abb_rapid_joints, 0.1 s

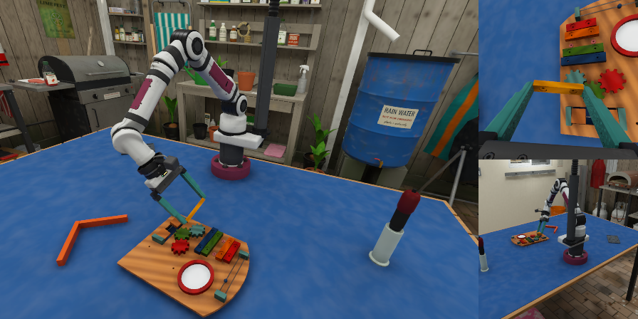R joints 13 46 94 8 78 53, 371 32 84, -23 53 -81, 91 -18 -38, 76. Camera 786 292 485, -85 -28 -46, -34 94 7
MoveAbsJ [12.7,45.9,94.3,8.4,78.1,52.8], vmax, fine, tool0;
g_MoveTo 75.8;

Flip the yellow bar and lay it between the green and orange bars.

MoveAbsJ [1.7,46.1,88.5,-4.4,78.8,67.5], vmax, fine, tool0;
g_MoveTo 63.0;
